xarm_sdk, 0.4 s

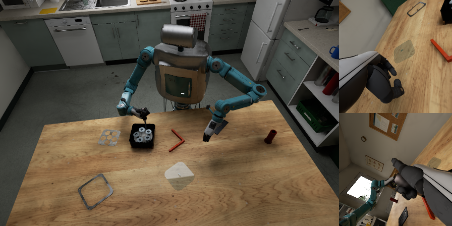R 429 -89 998, -54 78 30, 80 59 -10, 0, tips 66 95 79, 21 30 70, 5 32 61. L 481 291 902, 0 -1 -100, -97 26 0, 5, tips 18 -33 106, 18 -62 108, 6 -43 74. Base. Camera 1193 313 1902, -63 -23 -75, -32 95 -3
right.set_servo_cartesian([428.9, -88.8, 997.6, -17.9, -71.9, -36.5])
right.set_gripper_position(0)
right.move_thumb(66.5, 95.2, 79.0)
right.move_index(21.1, 30.5, 69.7)
right.move_middle(4.7, 31.7, 60.9)
left.set_servo_cartesian([481.4, 291.0, 902.2, -179.9, -0.3, -105.1])
left.set_gripper_position(43)
left.move_thumb(17.6, -32.5, 106.2)
left.move_index(18.1, -61.5, 108.0)
left.move_middle(6.3, -43.4, 74.3)
base.move(0.0, 0.0, 0.0)

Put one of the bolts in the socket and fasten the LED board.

right.set_servo_cartesian([429.0, -86.8, 993.7, -18.1, -72.1, -36.3])
right.move_thumb(64.8, 95.7, 79.7)
right.move_index(21.2, 31.7, 65.3)
right.move_middle(4.8, 34.6, 57.4)
left.set_servo_cartesian([481.2, 291.0, 902.3, -180.0, -0.3, -105.1])
left.set_gripper_position(44)
left.move_thumb(17.6, -32.0, 106.2)
left.move_index(18.0, -61.1, 107.9)
left.move_middle(6.2, -43.7, 74.2)
